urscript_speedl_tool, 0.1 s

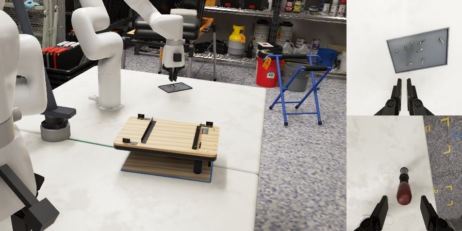R -211 353 367, 0 100 0, -51 0 -86, 63. L 27 528 1660, 2 100 -3, 92 0 38, 10. Camera 610, 2 40 91, 100 -5 0

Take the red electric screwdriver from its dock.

speedl(in_tool([0.000, -0.003, -0.001, 0.00, 0.00, 0.00]), a=5) # right
rq_move(76) # right
speedl(in_tool([0.127, 0.006, 0.052, 0.00, -0.04, -0.12]), a=5) # left
rq_move(226) # left
